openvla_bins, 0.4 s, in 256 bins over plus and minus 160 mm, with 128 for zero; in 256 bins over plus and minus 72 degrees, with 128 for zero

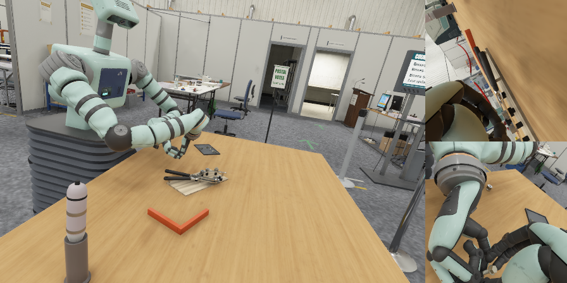R -132 49 1051, -36 90 24, 1 -26 97, 20, tips 12 23 105, 20 55 105, 5 56 105. L -133 67 1058, 84 52 16, 1 -30 95, 0, tips 16 -33 90, 16 -45 91, 6 -38 52. Base. Camera 449, 14 -94 -30

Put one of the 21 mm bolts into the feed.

128 128 128 128 128 128 13 128 133 128 128 123 128 128 124 128 128 128 128 128 128 128 0 128 128 128 128 128 128 128 128 128 128 128 128
